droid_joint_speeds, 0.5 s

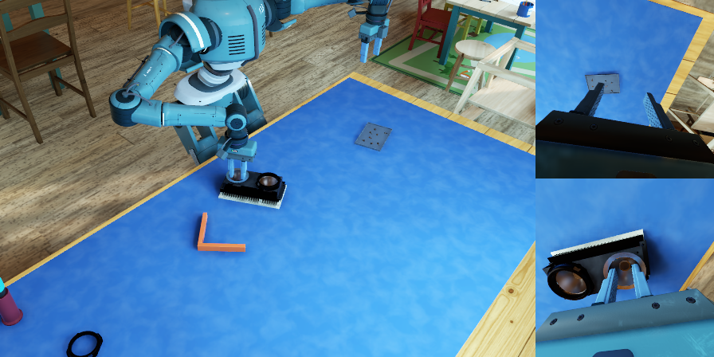R joints 62 71 -76 120 -104 84 -70, 368 -303 65, 0 0 -100, -88 -48 0, 26. L joints 91 65 -71 110 97 -108 46, 409 311 257, 0 0 -100, 0 100 0, 70. Torso joints 347. Base. Camera 1225 -1116 1056, -51 56 -65, 73 68 2

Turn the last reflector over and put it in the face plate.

[0.00, 0.00, 0.01, 0.00, 0.01, 0.01, 0.00, 0.73, 0.01, 0.00, 0.00, 0.00, 0.00, -0.01, 0.00, 0.37, -0.013, 0.000, 0.000, 0.000]
